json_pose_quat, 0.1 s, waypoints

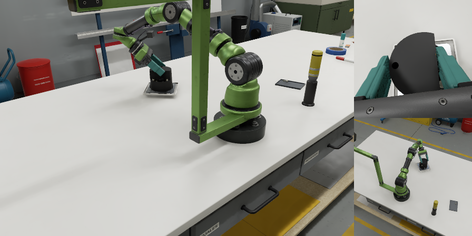R 461 -36 861, -46 -55 -69, -75 66 -2, 67. Camera -573 751 1269, 69 -58 -44, -65 -76 -2
{"arm": {"position": [0.461, -0.036, 0.861], "rotation": [0.354, 0.377, -0.839, 0.171], "gripper": 0.067}}

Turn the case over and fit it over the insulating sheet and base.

{"arm": {"position": [0.461, -0.036, 0.865], "rotation": [0.354, 0.383, -0.836, 0.168], "gripper": 0.058}}
